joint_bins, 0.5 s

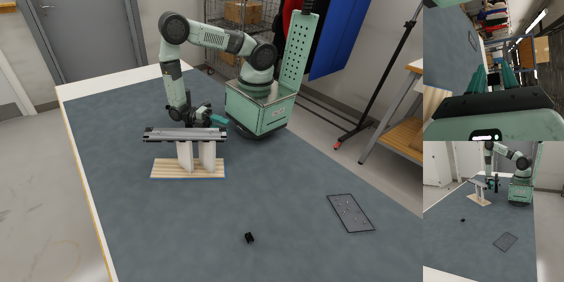R joints 18 65 6 119 -131 -83 91, 257 95 938, -44 90 0, 0 0 100, 36. Camera 703 676 1482, -42 -64 -65, -84 55 0

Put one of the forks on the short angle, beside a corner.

137 75 128 148 118 114 133 116
